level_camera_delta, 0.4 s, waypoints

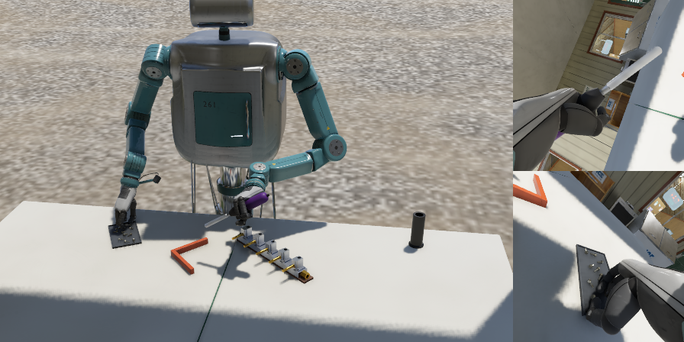R -468 1077 1821, 0 100 0, -38 0 -92, 5, tips 18 33 106, 19 61 108, 6 44 74. L -47 932 1558, 13 65 -75, 48 62 62, 0, tips 35 -63 103, 20 -36 69, 5 -37 68. Base. Camera 1841, -1 43 90, 100 2 0

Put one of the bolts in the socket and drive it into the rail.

R501500493500500500499t500500500i500500500m500500500 L500499500500500500500t499497499i503492488m501490490
